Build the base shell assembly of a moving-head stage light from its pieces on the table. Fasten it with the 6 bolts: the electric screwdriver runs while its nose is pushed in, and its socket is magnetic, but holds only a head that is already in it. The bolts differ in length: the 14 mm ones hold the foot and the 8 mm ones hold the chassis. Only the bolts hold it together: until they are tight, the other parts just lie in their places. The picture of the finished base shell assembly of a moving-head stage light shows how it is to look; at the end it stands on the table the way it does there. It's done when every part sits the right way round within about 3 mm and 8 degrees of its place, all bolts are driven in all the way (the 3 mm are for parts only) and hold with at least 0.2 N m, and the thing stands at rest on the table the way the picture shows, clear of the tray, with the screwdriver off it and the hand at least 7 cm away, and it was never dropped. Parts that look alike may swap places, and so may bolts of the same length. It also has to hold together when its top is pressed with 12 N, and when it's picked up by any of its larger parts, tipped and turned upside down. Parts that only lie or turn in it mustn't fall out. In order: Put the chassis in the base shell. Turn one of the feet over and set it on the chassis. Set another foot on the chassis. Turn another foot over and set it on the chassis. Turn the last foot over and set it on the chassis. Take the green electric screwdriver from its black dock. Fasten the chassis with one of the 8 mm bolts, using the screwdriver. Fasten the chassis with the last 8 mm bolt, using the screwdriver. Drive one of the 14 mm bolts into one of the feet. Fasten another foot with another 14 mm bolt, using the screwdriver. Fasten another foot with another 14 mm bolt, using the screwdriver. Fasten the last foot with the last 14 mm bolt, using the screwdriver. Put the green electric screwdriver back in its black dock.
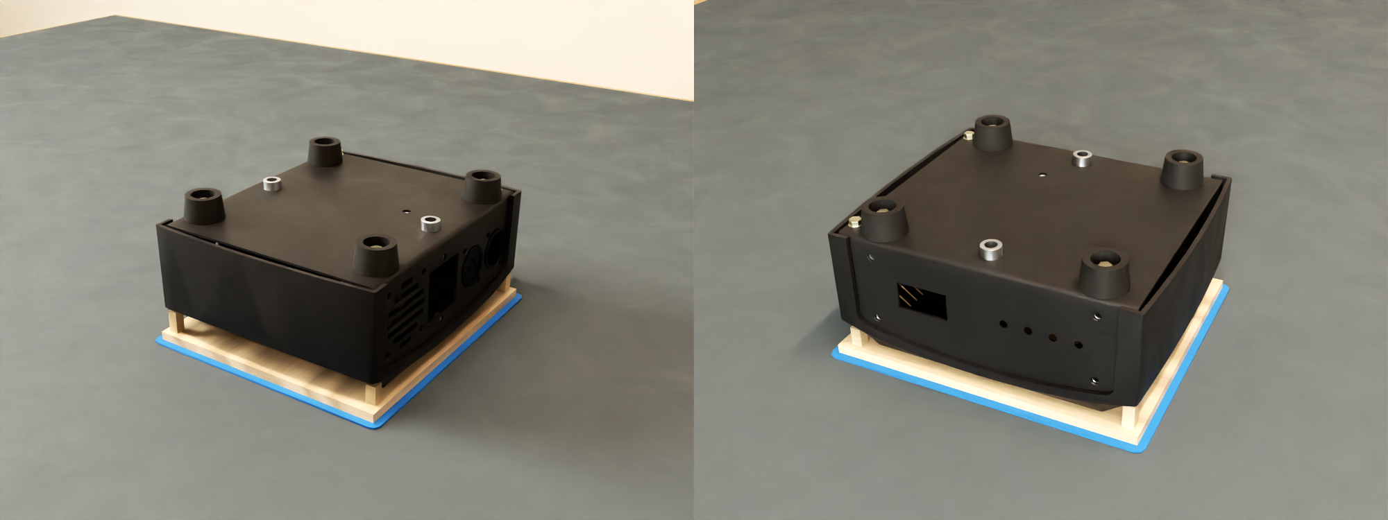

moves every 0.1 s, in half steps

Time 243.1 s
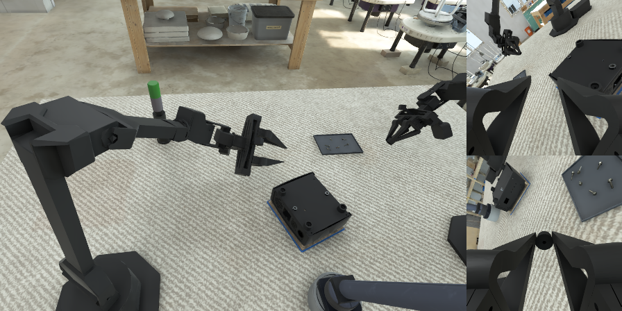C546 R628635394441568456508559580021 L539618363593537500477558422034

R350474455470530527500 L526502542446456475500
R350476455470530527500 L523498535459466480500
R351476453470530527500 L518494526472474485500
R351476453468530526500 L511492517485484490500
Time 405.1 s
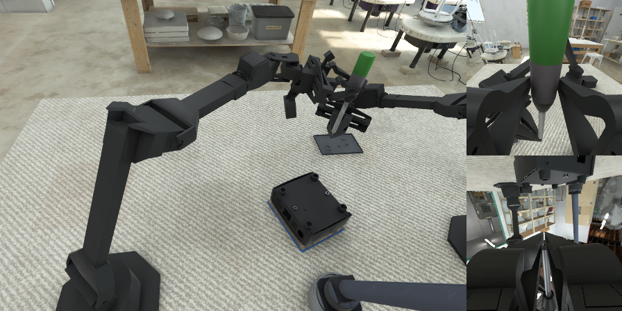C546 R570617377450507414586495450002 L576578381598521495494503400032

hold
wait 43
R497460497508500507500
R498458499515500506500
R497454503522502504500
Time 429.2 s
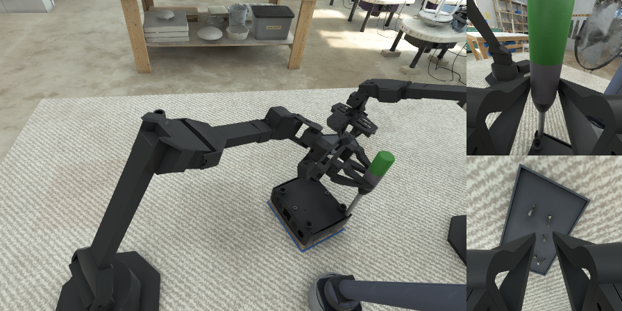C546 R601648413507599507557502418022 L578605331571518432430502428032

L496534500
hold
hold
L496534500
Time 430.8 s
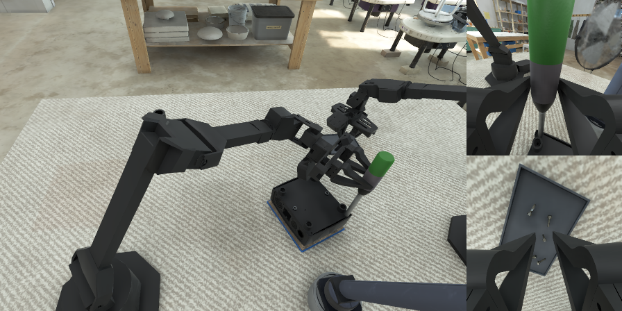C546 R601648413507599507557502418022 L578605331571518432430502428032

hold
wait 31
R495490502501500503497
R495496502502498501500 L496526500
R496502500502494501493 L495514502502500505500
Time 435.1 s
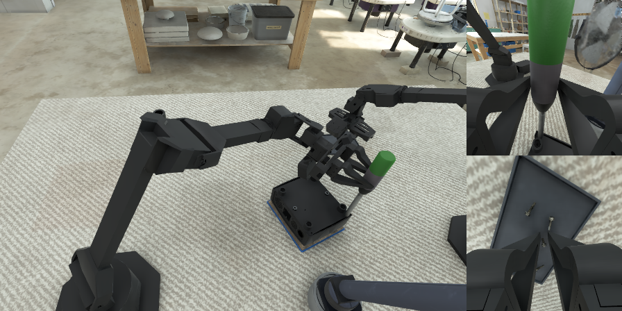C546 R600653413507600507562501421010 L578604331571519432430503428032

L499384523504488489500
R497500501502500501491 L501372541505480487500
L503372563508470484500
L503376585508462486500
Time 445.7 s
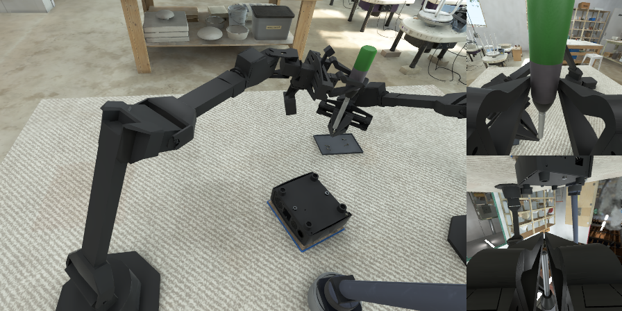C546 R571617379450508414586495450002 L575575380598519495494505400032

R497452492503498508500
R497450490
R495450490503498508500
R495448492503500508500
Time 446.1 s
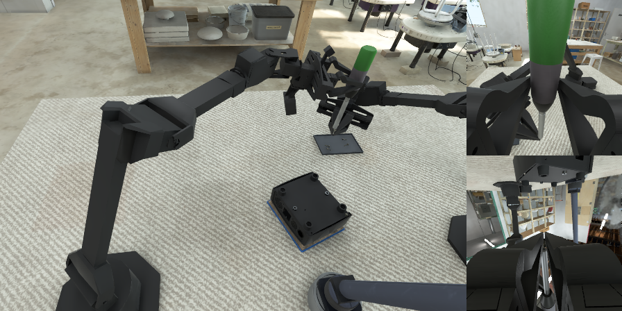C546 R571615378450507413586495450002 L575575380598519495494505400032

R496446494505500508500
R498446495
R497450497505500508500
R496454494
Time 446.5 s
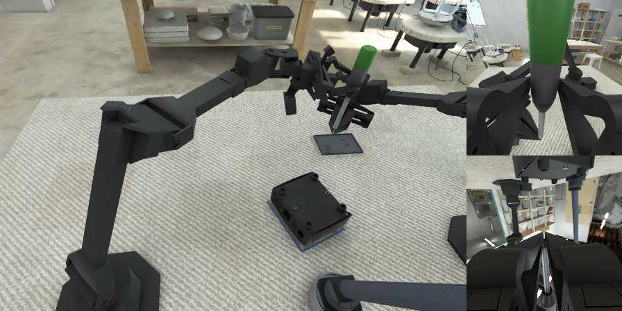C546 R571613378450506414586494450002 L575575380598519495494505400032

R494456493
R495456492507502509500
R495456492
R495456492
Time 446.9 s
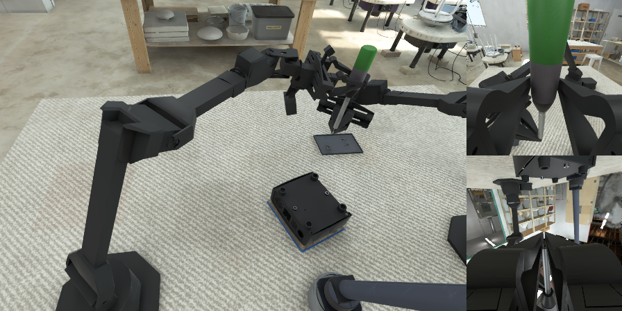C546 R570613377450506414586495449002 L576574380598518495494505400032

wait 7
R497468497505500508500
R498484499502500505500
R501490503501500503500
R505488504501498503500
R507478505504498506500
R507462505506500507500
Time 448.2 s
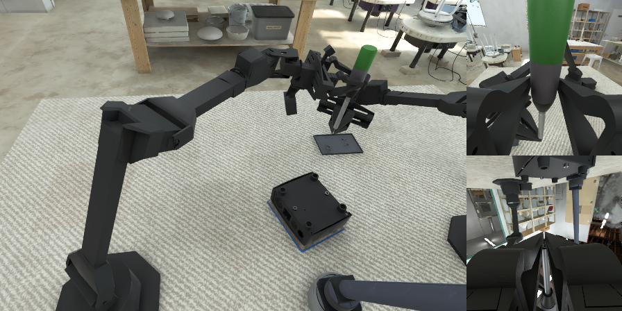C546 R570613377450506414586495450002 L576574380598518494494505400032

R503456503507500509500 L490452494
R500456500
R499456497
R497456497507502509500
R496456494
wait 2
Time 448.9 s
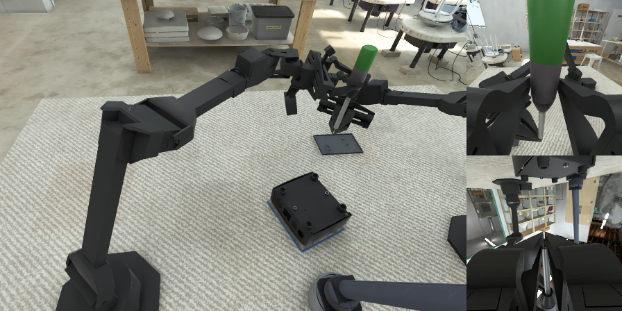C546 R570613377450506414586495449002 L576574379598518494493505400032

hold
hold
hold
hold
hold
R498458495
R499474497504500506500
R500490500501500503500
R501488503
R505482504502498505500
R505470504506500507500
R505456504507500509500
R502454501
R499456497
R498456495
hold
R497456492
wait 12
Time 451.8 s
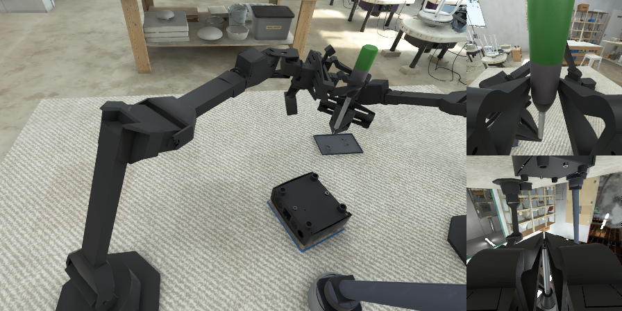C546 R570613376450506414586495449002 L576574379598518494493505400032

R496466494503500508500
R497484497502500505500
R498494499501500503500
R501498503
R504500506 L489450496
R505502508501498503500 L490444494507498492500
R508500514 L490442492
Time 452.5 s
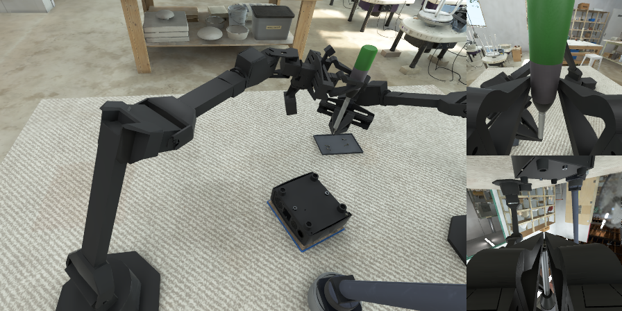C546 R571614377450506414586495450002 L576574379598518495494505400032

R507498516 L491442490
R507496516 L491444490
L492446488
R503492510 L492448488
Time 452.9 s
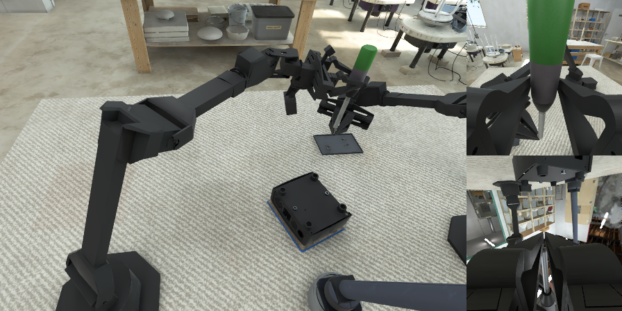C546 R572615378450506413586494450002 L576574380598519495494505400032

R502490507
L492446488
L492444488504500491500
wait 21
R501486503504500506500
R498474499506500507500
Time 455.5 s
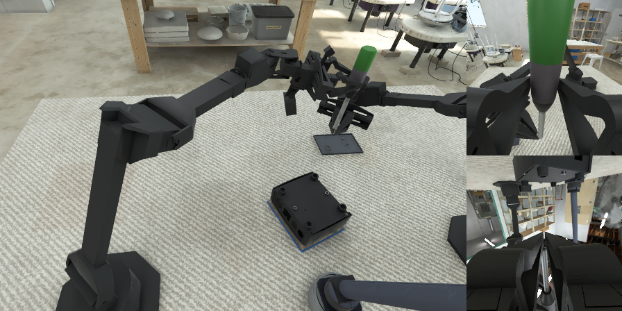C546 R572616378450506413586494450002 L575575380598519495494505400032

R495460496508502507500
R493454495
R492450493
R492448493
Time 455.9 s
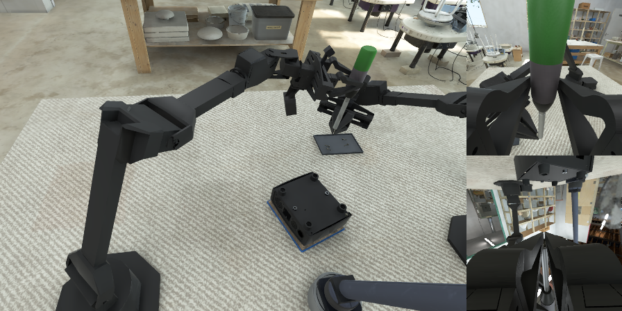C546 R571615379450507414586495449002 L575575380598519495494505400032

R492450493508500507500
R494452493506502507500
R497454492
R495454490
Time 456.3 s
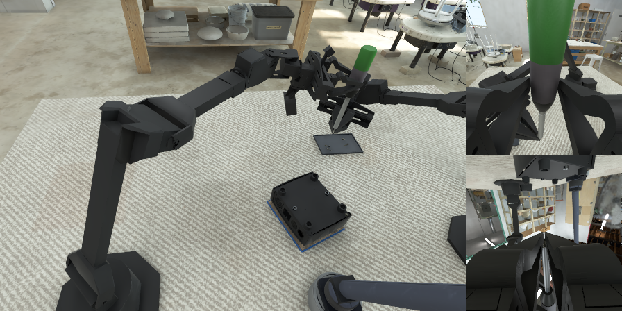C546 R571613378450507414586495449002 L575574380598518495494505400032

hold
R495456490
hold
R497456492
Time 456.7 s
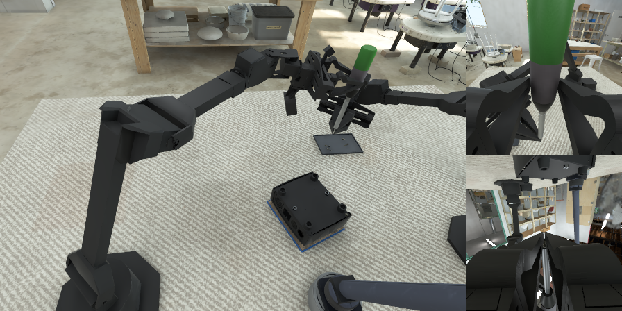C546 R570613377449507414586495449002 L576574380598518495494504400032

hold
R497458497507500509500
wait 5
R499460497
R500476500504500506500
R502490501501500503500
R505492504
R506486507502500505500
R508472507506500507500
R508456507507500509500
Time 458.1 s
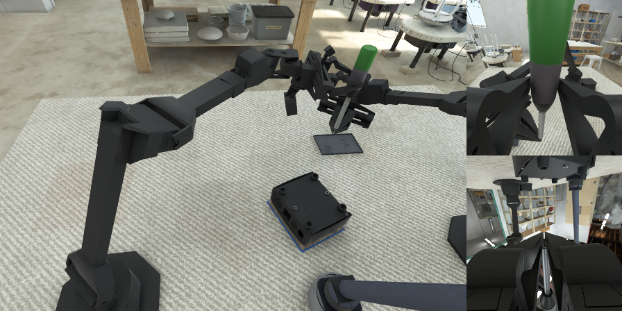C546 R570613377450507414586495449002 L576574379598518495494504400032

R505454504
R502454501505502508500
R501456498
R499454497
hold
R498454495
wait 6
R499458497
R501474498504500506500
R502490501501502503500
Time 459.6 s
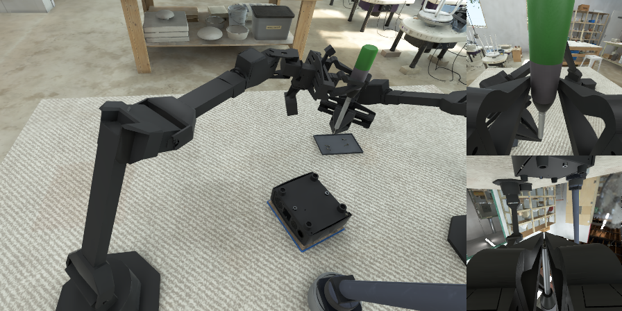C546 R571613376450507414586495449002 L576574379598518495494504400032

R503492503501500503500
R506488507503500503500
R506472507506500507500
R506456507507500509500
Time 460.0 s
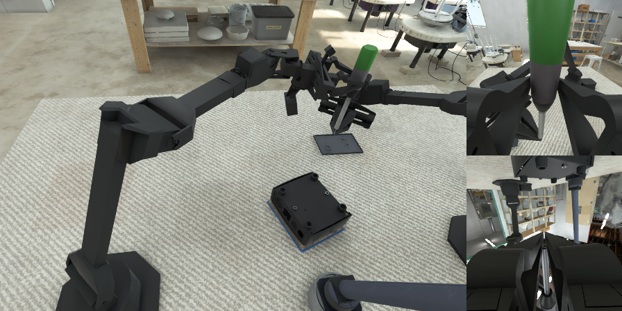C546 R571613376450507414586494449002 L576574379598518495494504400032

R503452503
R501452498
R499454497
R498452495
hold
R497452492
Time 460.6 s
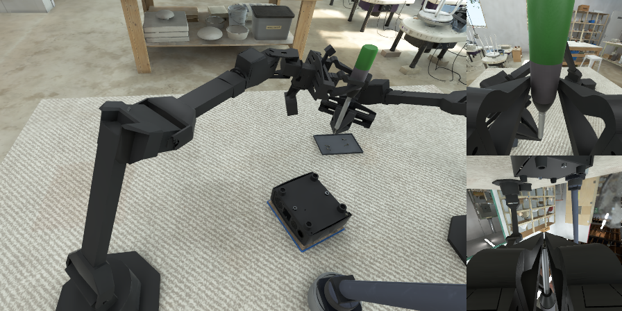C546 R571613376450507414586494449002 L576574379598518495494504400032

hold
hold
hold
R498454495
hold
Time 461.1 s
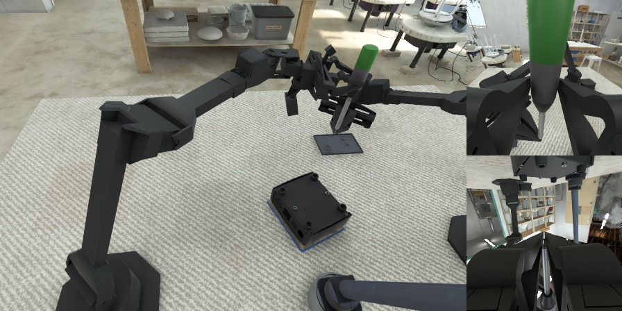C546 R571612376450507414586495449002 L576574379598518494494504400032

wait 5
R499458497
R499472497503500508500
R498488499502500505500
R501496503501500503500
R503500503
R505504508 L489450496
R506502511503500503500 L490448494505498491500
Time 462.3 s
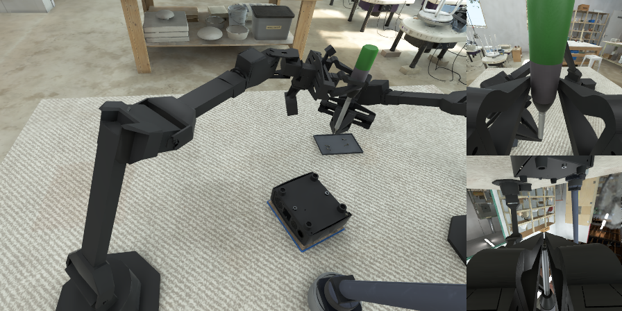C546 R571613376450507414586495450002 L576574379598518495494504400032

R508500514
R507498516 L492450493
R505496515 L492452493
R504494512 L492454493
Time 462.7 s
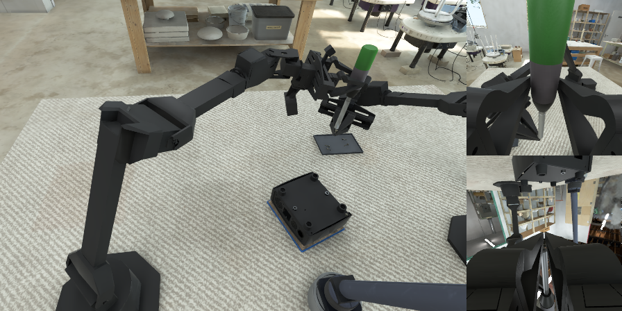C546 R572615377450507414586495450002 L576574379598518495494505400032

hold
L492454493503500493500
L492454493
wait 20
R501486503
R500476500504500506500
R497462497506500507500
R496456494
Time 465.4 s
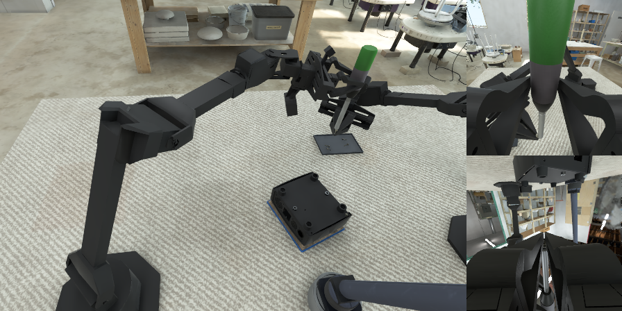C546 R572616378450507414586495449002 L576574379598518495494504400032

R495452492
R493450491
R494452489
R495452492505500508500
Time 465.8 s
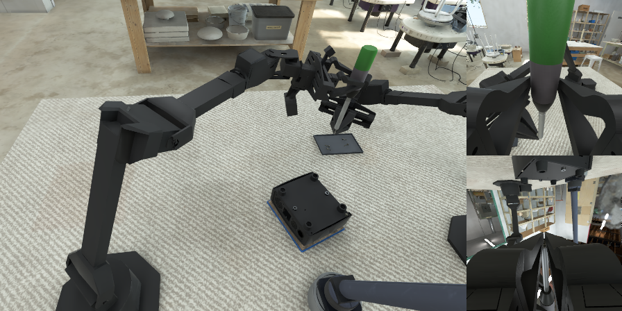C546 R572614377450507414586495450002 L576574379598518495494504400032

R496450494
R496452494505502508500
R497452492
R495454490
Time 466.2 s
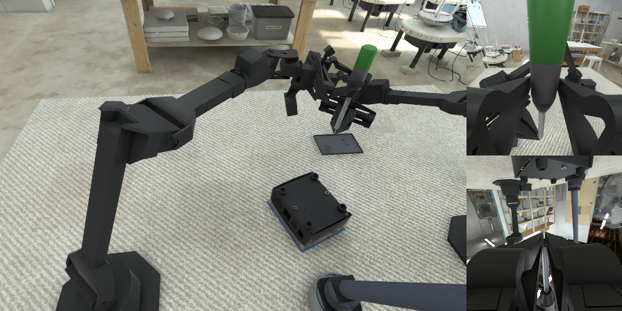C546 R571613377450507414586495449002 L576574379598517495494504400032

R495454490
R495454492
R495454492
hold
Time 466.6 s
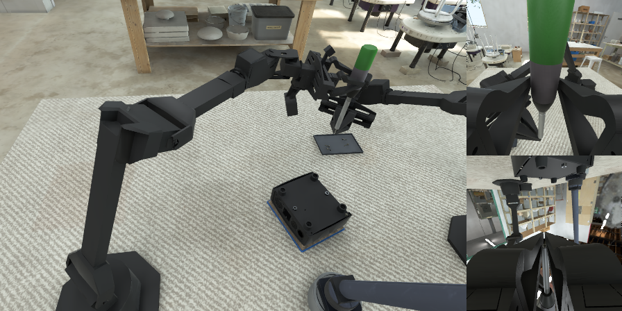C546 R571613376450507414586494449002 L576574379598517495494503400032

hold
R498456495
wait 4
R501472498504500506500
R502488501503500503500
R506484502
R509472504506500507500
R511464504
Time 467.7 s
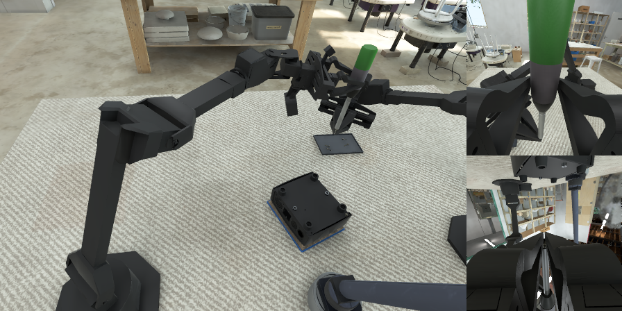C546 R571613376450507414586495449002 L576574379598517495494503400032

R510458506505500508500
R506456502
R502454501505502508500
R499454497
hold
R498454495
hold
R498454495
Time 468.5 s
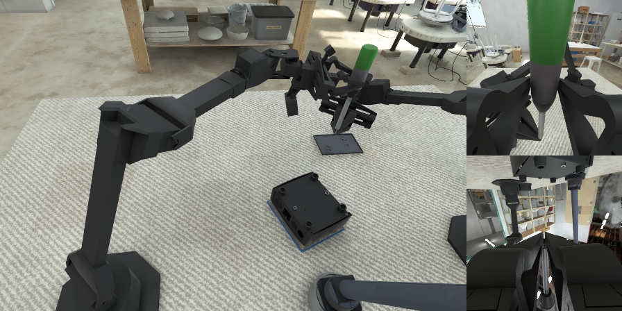C546 R571613376450507414586494449002 L576574379598517495494503400032

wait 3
R498454495506500511500
hold
R498456495
R499472497504500506500
R500490500501500503500
R500490504
R503486508502500505500
R503470508504500506500
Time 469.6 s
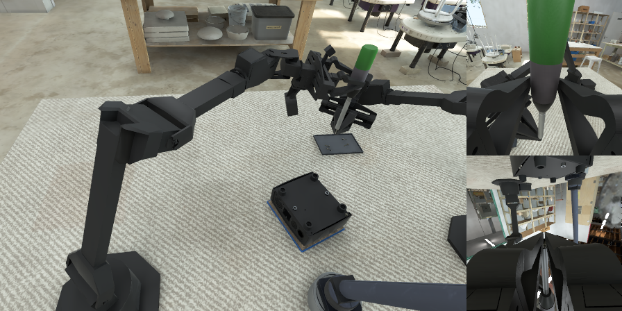C546 R571613376450507414586494449002 L576574379598517495494503400032

R504454506507500509500
R503452503
R500454500
R499454497
R498452495
hold
R497452492
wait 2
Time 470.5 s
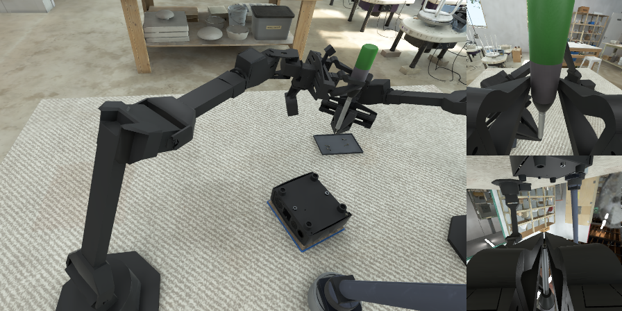C546 R571612376450507414586494450002 L576574379598517495494503400032

hold
R498454495
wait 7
R497468497503502508500
R499484497502500505500
R500494500501500503500
R503498503
R504500506 L491458495
R506502511503500503500 L491454495505498491500
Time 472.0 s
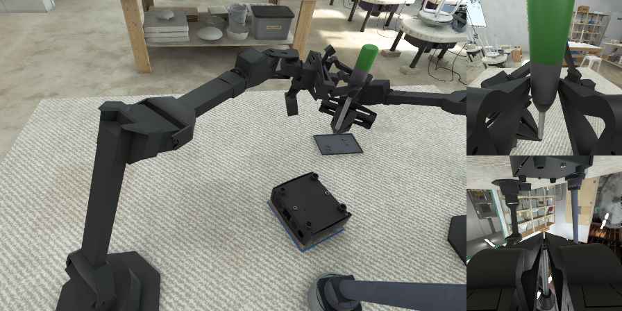C546 R571613376450507414586494450002 L576574379598517495494504400032

R508500514 L491456495
R509498516502500505500 L493456495503498493500
R507496516 L493458495
L493458495
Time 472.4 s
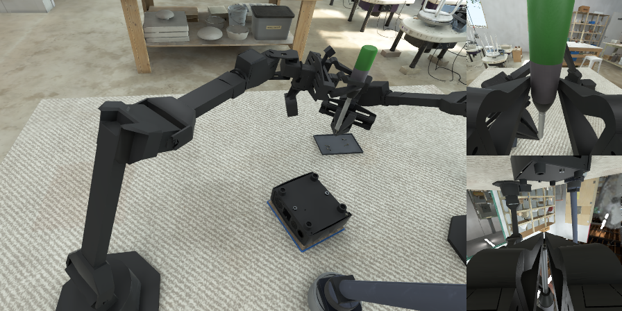C546 R572615377450507414586495450002 L576574379598517495494503400032

L493460495
R500490504
R500490504 L493462495
hold
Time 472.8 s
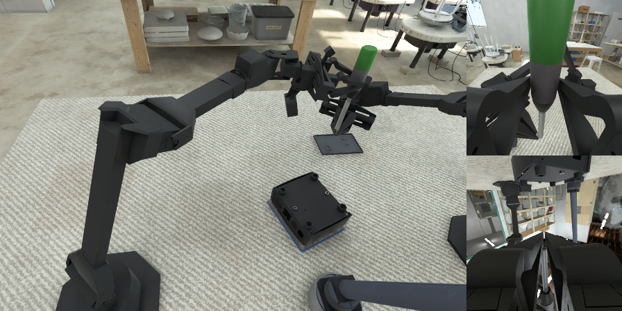C546 R573615377450506414586495450002 L576574379598517495494504400032

hold
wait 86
R499484502
R497474497504500506500
R495464492
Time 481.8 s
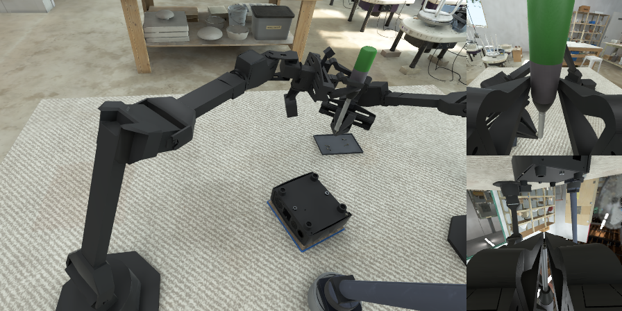C546 R573615378450506414586495450002 L576575379598517495494503400032

R494460489
R491456486
R490454487505502508500
R491454490
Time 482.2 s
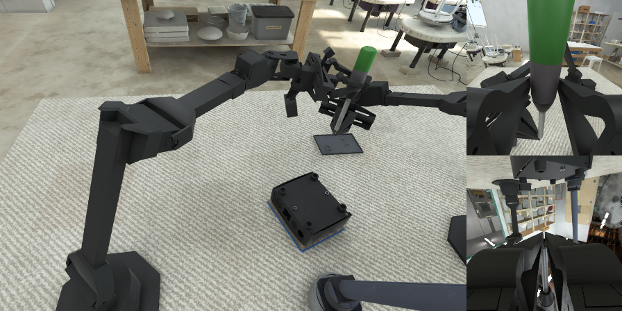C546 R572614376450506414586495450002 L576575379598517495494503400032

R494456493
R496458494
R495458492505500508500
R495458490
R495458490
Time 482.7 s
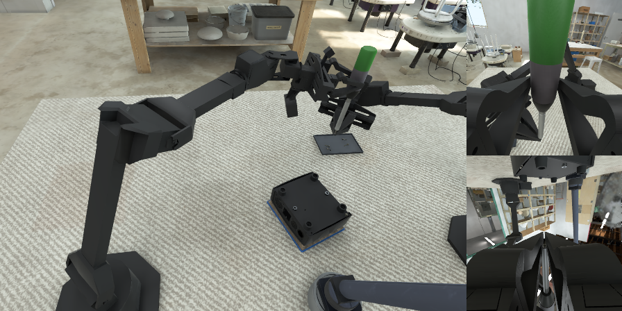C546 R571613376450505414586495449002 L576575379598517495494503400032

hold
hold
hold
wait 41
R499460497510500506500
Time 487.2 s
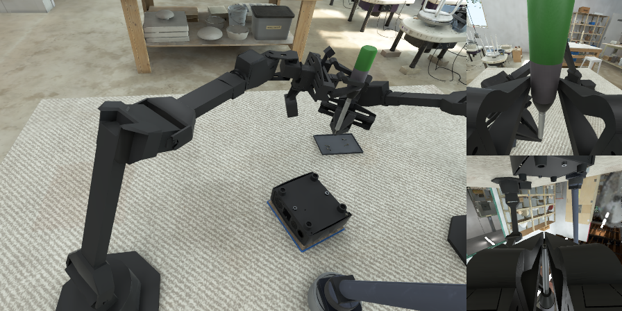C546 R571613375450505414586495449002 L576574379598517495495503400032

R499458502517502505500
R500456504525502501500
R499454504531502497500
R498454506534500494500
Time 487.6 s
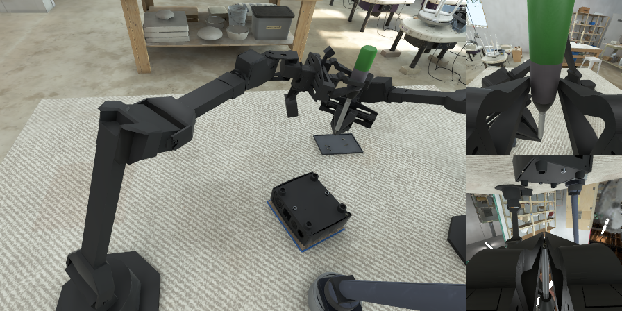C546 R571613376450515415586495449002 L576574379598517495495502400032

R498454506537500493500
R498452506537500493500
R499452504536502495500
R497452503534502496500
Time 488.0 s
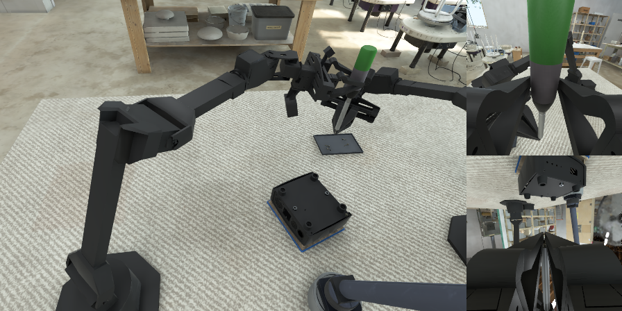C546 R572613377452532418585495448002 L576574379599517495495503400032

R497452501530500499500
R496448500525500503500 L495464496
R494444498 L495468496504500495500
R493434495512500513500 L497484497503500499500
